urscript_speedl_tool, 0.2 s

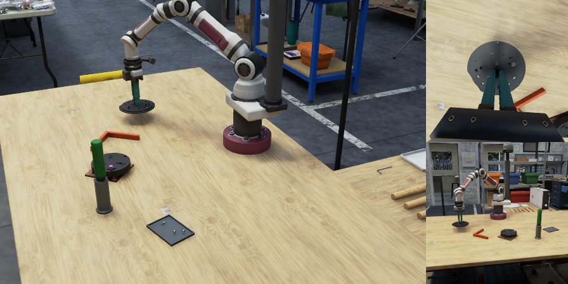R -302 773 1875, 2 100 0, 52 -1 -86, 7. Camera 1605, 0 45 89, 100 1 0

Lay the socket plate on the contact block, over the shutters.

speedl(in_tool([-0.137, 0.211, -0.001, -0.03, -0.04, 0.72]), a=5)
rq_move(254)
